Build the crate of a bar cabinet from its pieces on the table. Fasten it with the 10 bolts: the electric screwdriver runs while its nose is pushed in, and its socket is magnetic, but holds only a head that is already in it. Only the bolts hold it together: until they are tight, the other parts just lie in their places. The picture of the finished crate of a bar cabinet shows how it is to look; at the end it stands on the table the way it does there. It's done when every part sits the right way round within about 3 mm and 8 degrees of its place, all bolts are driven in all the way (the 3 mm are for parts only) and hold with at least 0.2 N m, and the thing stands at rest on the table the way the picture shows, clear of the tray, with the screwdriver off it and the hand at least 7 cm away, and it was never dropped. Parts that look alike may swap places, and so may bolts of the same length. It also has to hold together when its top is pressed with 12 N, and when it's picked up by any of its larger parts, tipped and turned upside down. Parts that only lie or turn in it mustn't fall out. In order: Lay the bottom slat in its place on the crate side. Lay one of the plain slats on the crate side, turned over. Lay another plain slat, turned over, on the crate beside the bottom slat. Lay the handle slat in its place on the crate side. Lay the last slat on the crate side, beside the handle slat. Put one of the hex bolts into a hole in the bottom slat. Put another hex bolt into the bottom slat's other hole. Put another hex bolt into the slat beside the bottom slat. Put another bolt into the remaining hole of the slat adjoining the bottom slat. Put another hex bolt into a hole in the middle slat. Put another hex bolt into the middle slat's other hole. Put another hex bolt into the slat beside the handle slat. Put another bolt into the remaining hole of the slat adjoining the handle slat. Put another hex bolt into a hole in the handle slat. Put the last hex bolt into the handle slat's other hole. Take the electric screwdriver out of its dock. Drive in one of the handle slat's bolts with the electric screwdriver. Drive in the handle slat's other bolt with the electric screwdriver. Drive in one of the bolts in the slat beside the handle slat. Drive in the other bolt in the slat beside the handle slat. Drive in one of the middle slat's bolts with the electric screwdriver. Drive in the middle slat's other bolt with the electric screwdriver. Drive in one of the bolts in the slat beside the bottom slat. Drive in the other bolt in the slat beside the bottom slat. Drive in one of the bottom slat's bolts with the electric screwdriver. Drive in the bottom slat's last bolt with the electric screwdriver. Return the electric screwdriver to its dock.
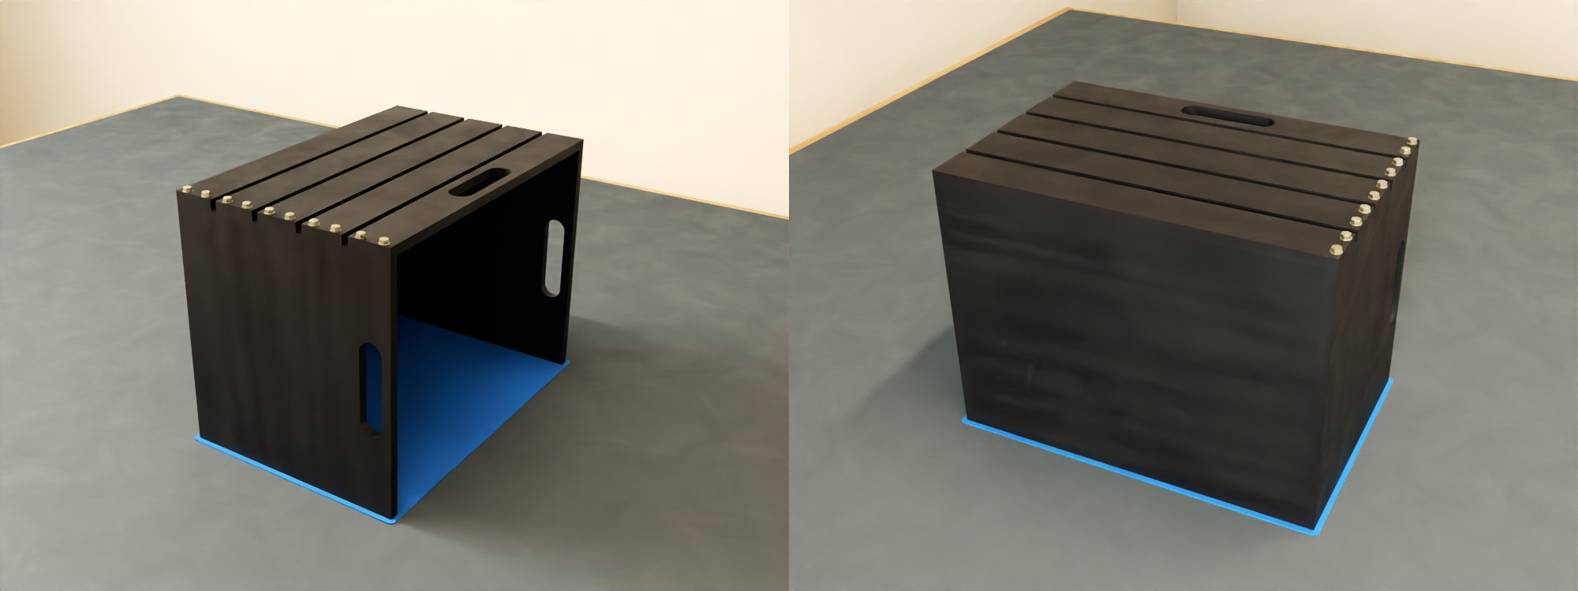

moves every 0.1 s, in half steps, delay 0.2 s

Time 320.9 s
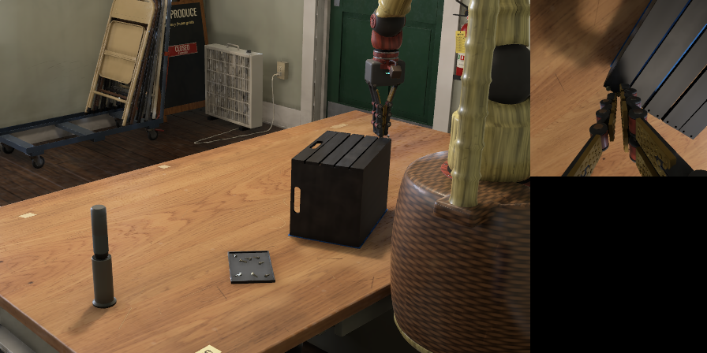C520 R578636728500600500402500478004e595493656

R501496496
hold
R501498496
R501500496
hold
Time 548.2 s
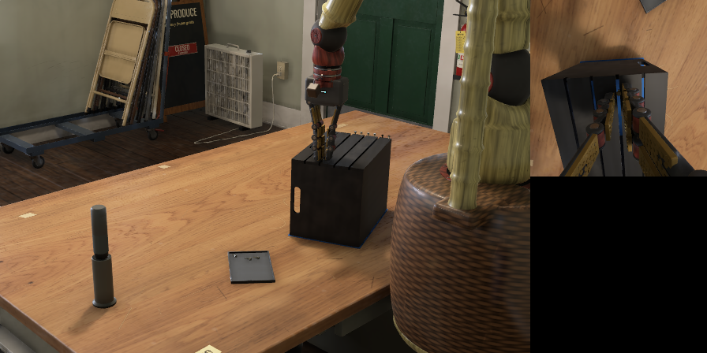C520 R537637681500600500408500540011e577484633

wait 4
R502498500500500500489
R502500498
R502502498
hold
hold
hold
R502502498
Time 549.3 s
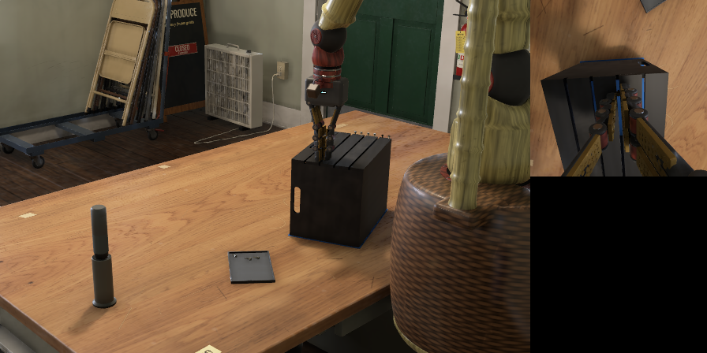C520 R537638681500600500408500540005e577484633

hold
hold
hold
hold
hold
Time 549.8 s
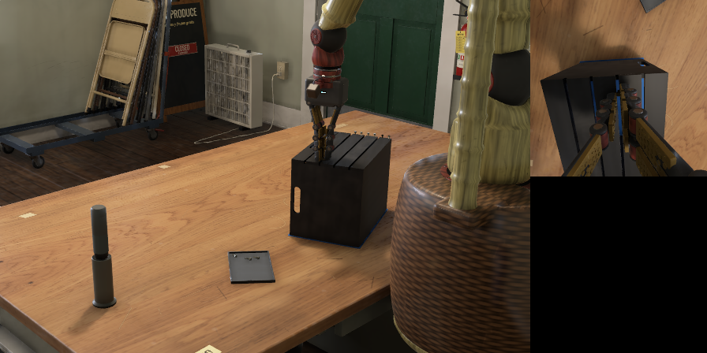C520 R537638681500600500408500540005e577484633

R502500498
R502490498
R502474498
R502464498
R502464498
R509474512500494500500
R514486536500486500500
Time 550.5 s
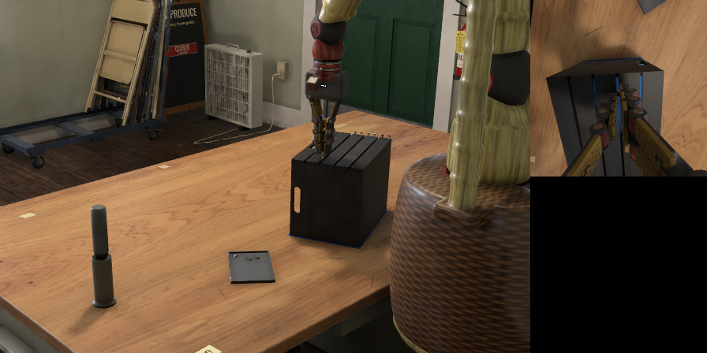C520 R537633681500600501408500540005e579482631

R522492565500478500500
R529492587500470500500
R535492598500466500500
R538490601500466500500
R536492601502464498500
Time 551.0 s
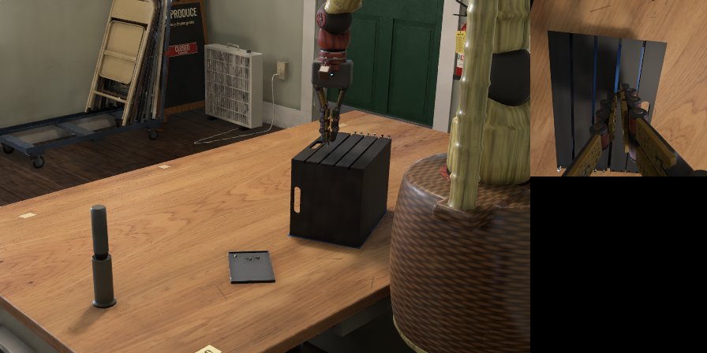C520 R542630696500600500403500522005e581482636

R535498596504462499500
R534502594502462498500
R533504596502464500500
R530504583502474500500
R524504565502486498500
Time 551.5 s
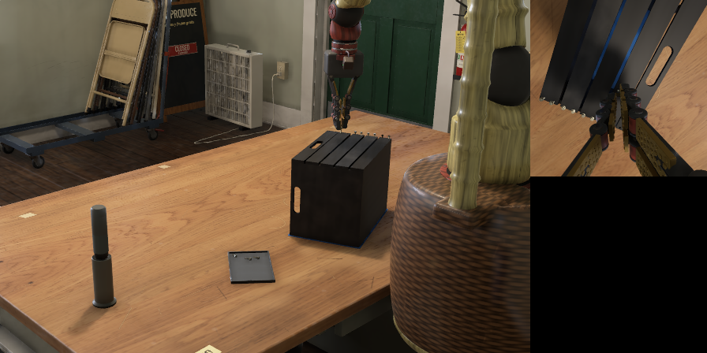C520 R551630722500600499401500489005e583489651

R515504542504494499500
R510502529
R505500515
hold
R501498496500500500500
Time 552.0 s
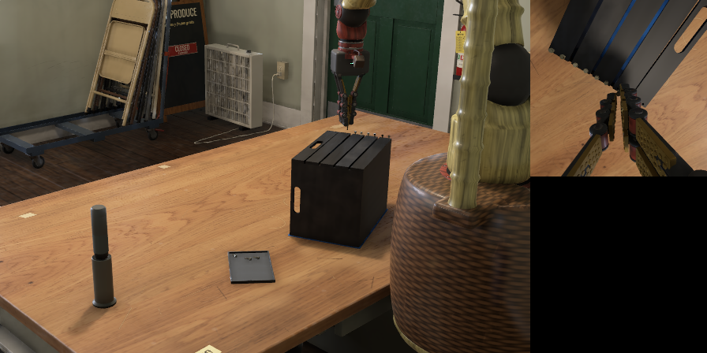C520 R556632737500600500402500479005e585495660

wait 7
R500496498
hold
hold
hold
hold
hold
R499498496
R499504494
R500508492
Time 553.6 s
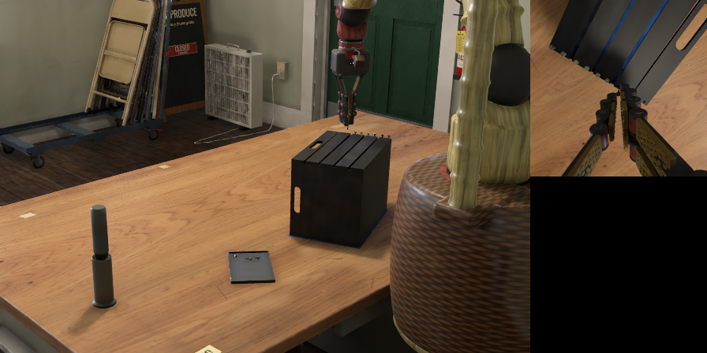C520 R556632737500600500402500479005e585495661

R499508494
hold
R500498498
hold
hold
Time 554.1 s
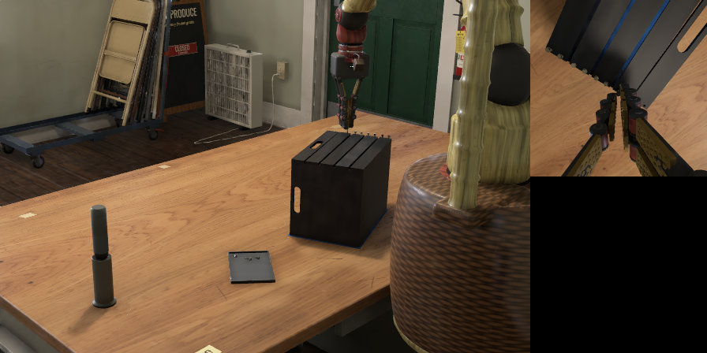C520 R556634737500600500402500479005e584496662

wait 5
R501498496
hold
R501500496
R501500496
R501502496
R503504495
R503508495
R503510497
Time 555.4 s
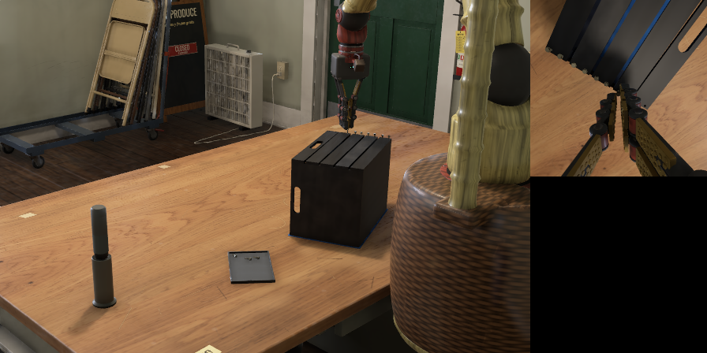C520 R556634737499600500402499479005e584496662

R503496497
hold
R500496498
hold
hold
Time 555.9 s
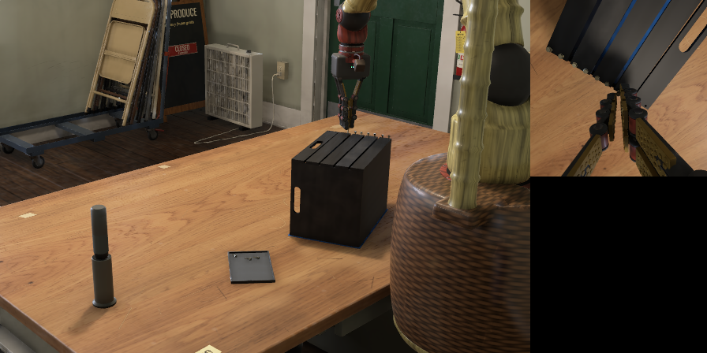C520 R556634737500600500402500479005e585496662

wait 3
R501496496
hold
R498496498
R498498498
hold
hold
R501498496
R501500496
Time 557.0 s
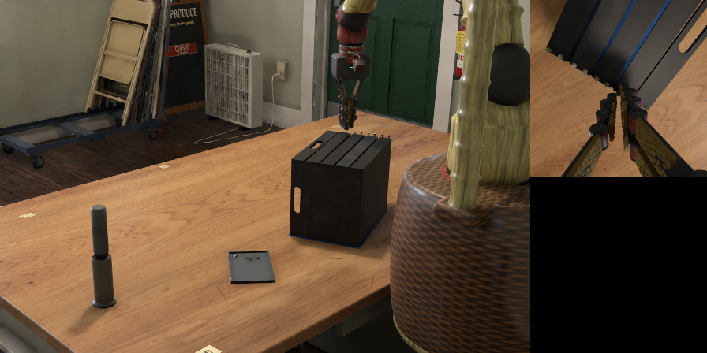C520 R556634737500600500402500479005e584496662

R501502496
R503502497
R503502497
R501502496
R501502496
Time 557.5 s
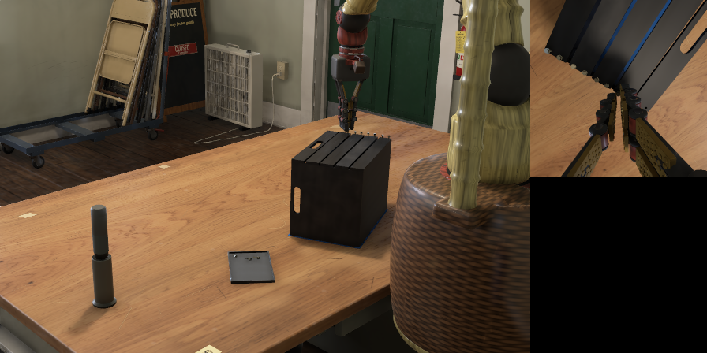C520 R556635737500600500402500479005e584497662

R501502496
hold
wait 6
R501500496500500500514
R501500496500500500506
hold
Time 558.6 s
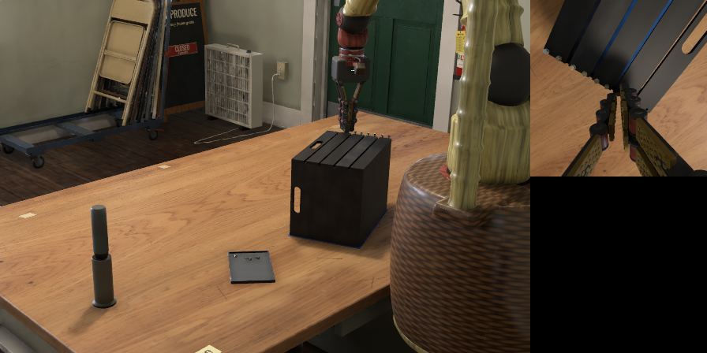C520 R556636736499600500402499479005e584497662

hold
hold
R500496498
hold
hold
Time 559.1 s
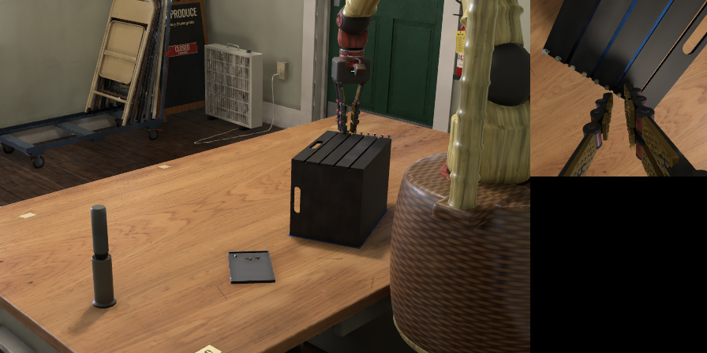C520 R556637736499600500402499479012e584497663

hold
hold
hold
hold
hold
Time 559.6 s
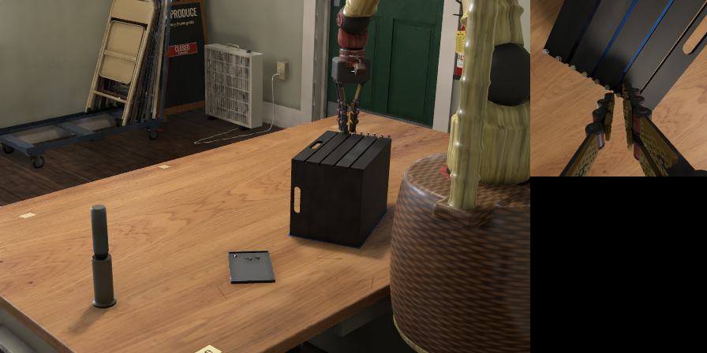C520 R557637736499600500402499479012e584497663

hold
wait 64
R500494498
R500480498
R497464495500498500506
R480464469500488500500
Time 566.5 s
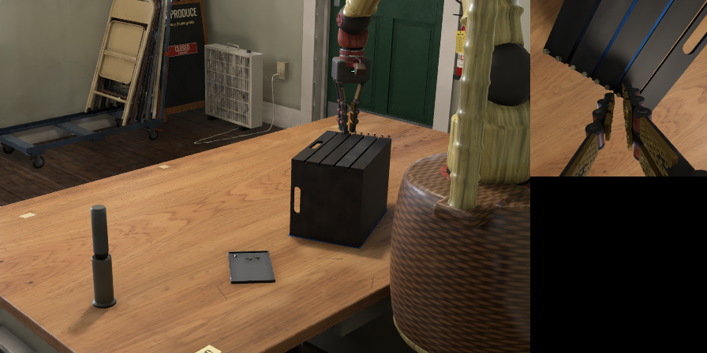C520 R557637736499600500402499479012e584497663

R459476435500476500512
R446486414500468498500
R443490407500464498513
R441490406500464500500
R443488409500464502506
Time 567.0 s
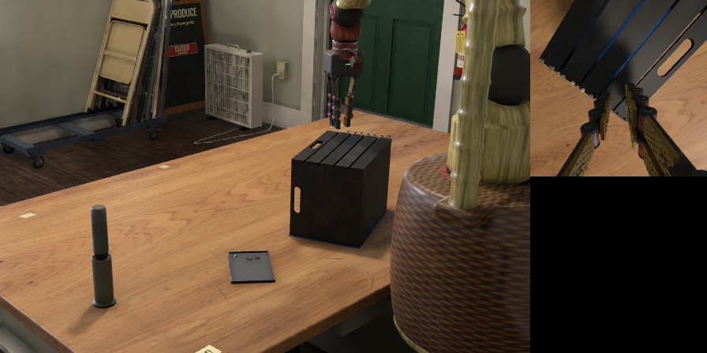C520 R549630726500600500407500464025e582491654

R445488407498464502500
R449488408498464502507
R450492406498466502500
R448498404498466500505
R446500403498464500500
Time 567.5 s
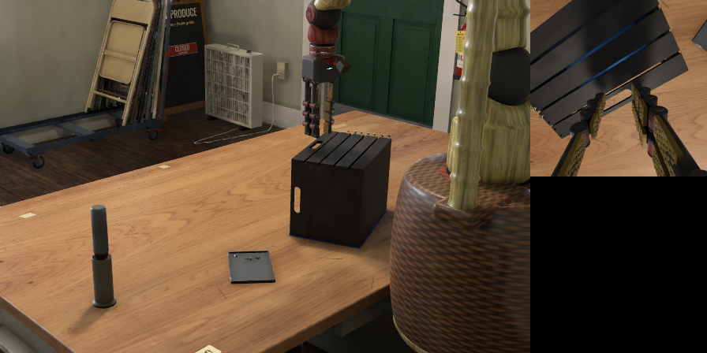C520 R533628699500600501426500433041e576484637

R443502407498464502504
R441502410498464502500
R440500414500464502500
R440500414500466502500
R438502412498466502500
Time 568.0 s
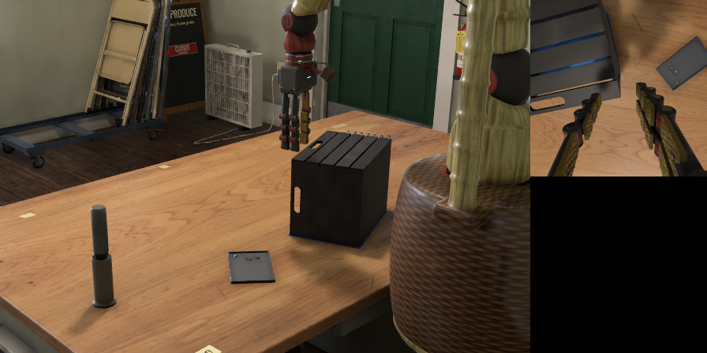C520 R519629677500600501448501414051e571483628

R440512414498464502500
R447524418498462502500
R461552436498460502500
R475580455498462502500
R486600470498464502500
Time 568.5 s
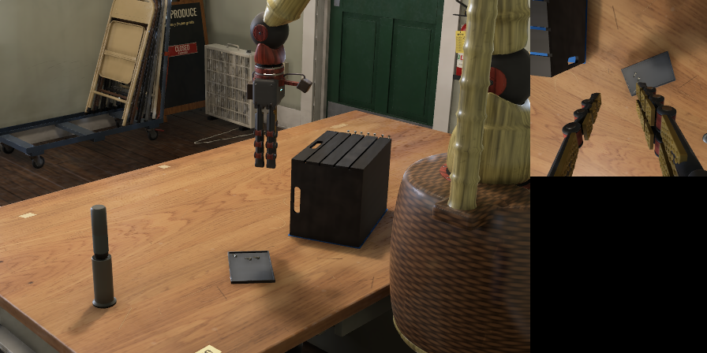C520 R503632654500600501479501402051e563484619

R490602479498464502500
R492602480500464502500
R488600479500464502500
R489596477500466502500
R489590477500470502500
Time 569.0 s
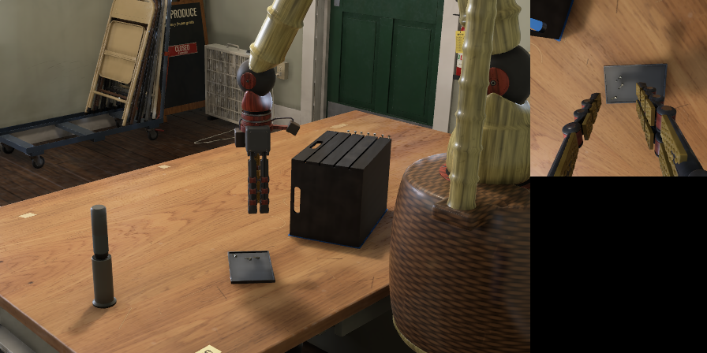C520 R497660644501600500517500401051e544502622

R495570485502480502500
R501548496501490504500
R503522503
R503506503500500502500
hold
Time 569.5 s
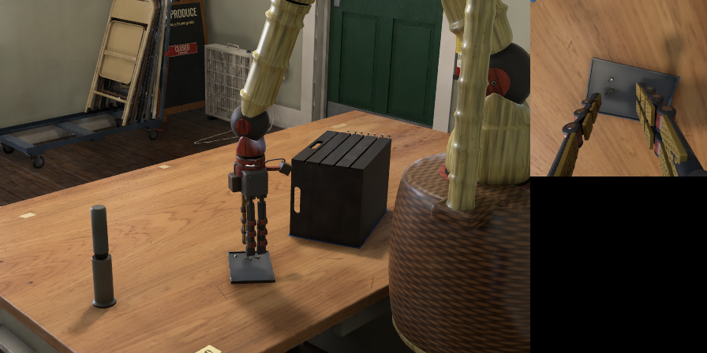C520 R495678640501600500535500406051e535513623

hold
hold
hold
hold
hold
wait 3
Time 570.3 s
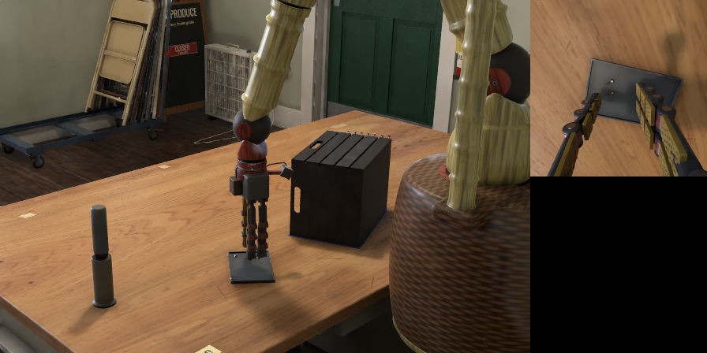C520 R495680641500600500535500406051e535514624

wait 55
R504498501
R502504500
R502508498
R502508498
R502508500
R502508500
R502510498
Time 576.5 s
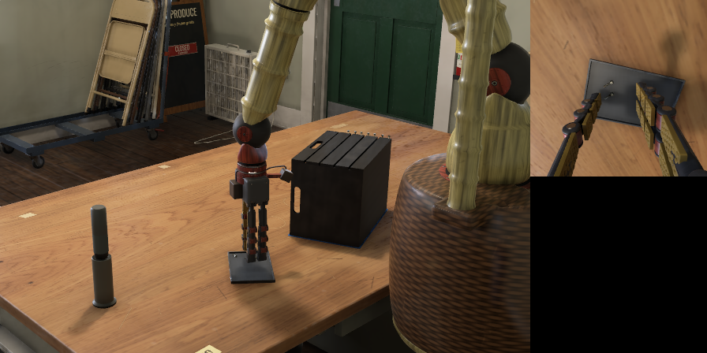C520 R495682641500600500535500406051e534516624

R500510498498500500500
R500510500
hold
hold
hold
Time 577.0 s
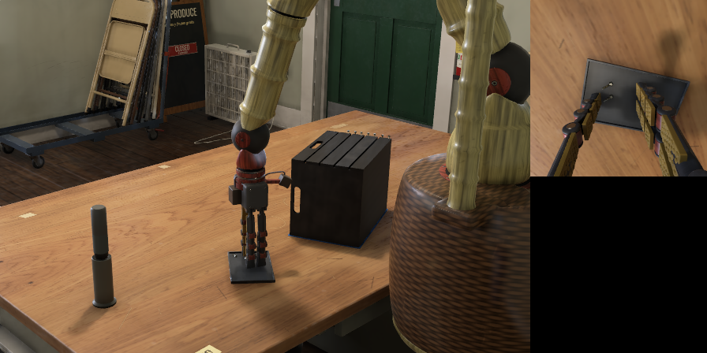C520 R495685640500600499535499406051e532519625

hold
hold
R502498498
R504498493
R508498483
R511496478
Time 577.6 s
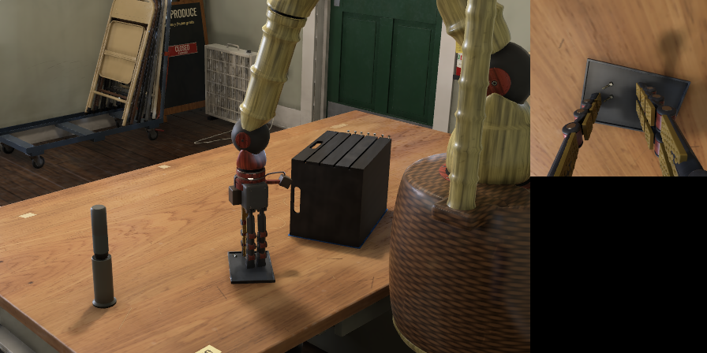C520 R495685640500600499535499406051e532519625

R514496476
R513498478
R513498480502500502500
R513500480
R511498480
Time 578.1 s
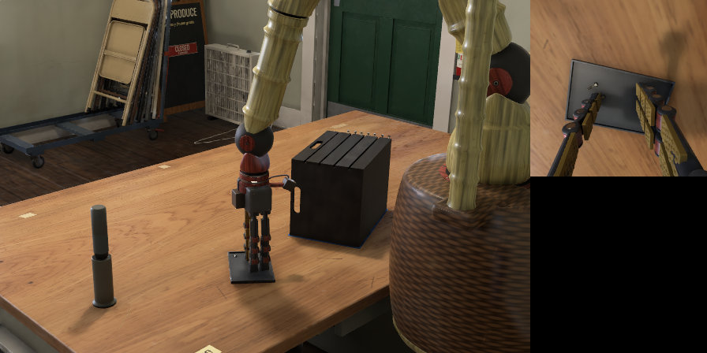C520 R497685635500600499535500406051e533518622

R507498487
R505498495
hold
hold
hold
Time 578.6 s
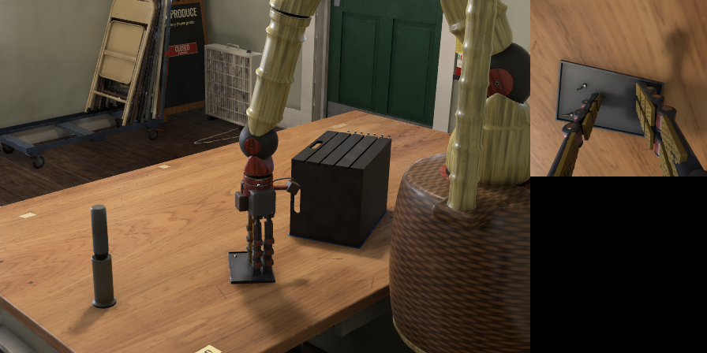C520 R498685632499600500535501406051e533517620

hold
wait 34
R502496500500502500497
R502488500500506500507
R502478502500514500490
R499480506500532500500
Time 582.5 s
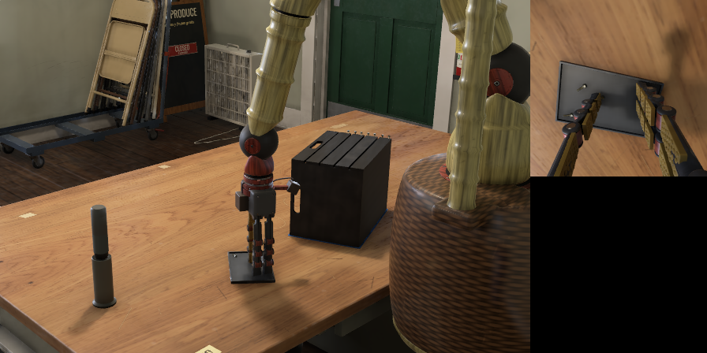C520 R498685632499600500534500406051e533517620

R498488508498548500500
R498492510498558500473
R497492512500562500464
R497492512500564500500
R495490511500564500500
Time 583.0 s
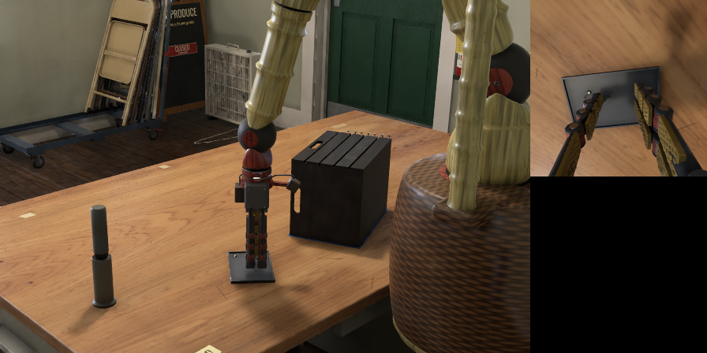C520 R498682634500600500496500400043e534515620

R495492511500564500500
R497494512500562500500
R499496512498560500500
R500494510500556500500
R501496506500542500500
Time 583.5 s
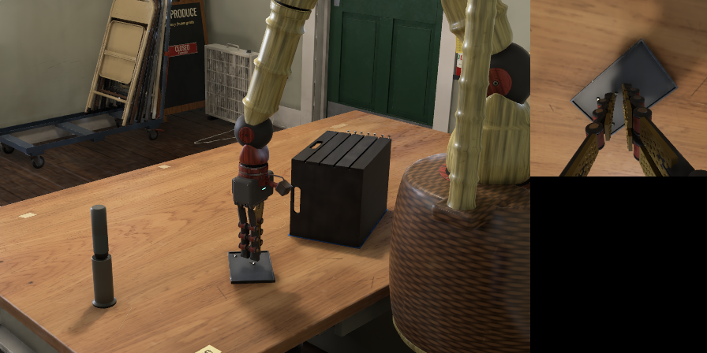C520 R496681637500600500437500422012e534515622

R499494504500528502500
R502496502500514502500
R502496500
hold
hold
